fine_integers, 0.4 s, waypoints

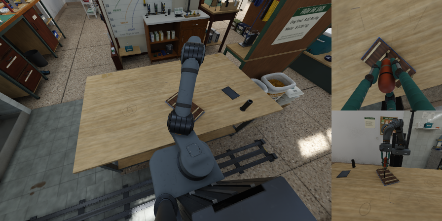R 603 -194 177, 1 0 -100, 37 -93 0, 33. Base. Camera 8 148 805, 54 -16 -83, -29 -96 0
60346,-19358,17713,30841,5855,130,3348,0,0,0

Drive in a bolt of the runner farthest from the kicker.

60695,-19044,19131,30883,5710,86,0,0,-16,0
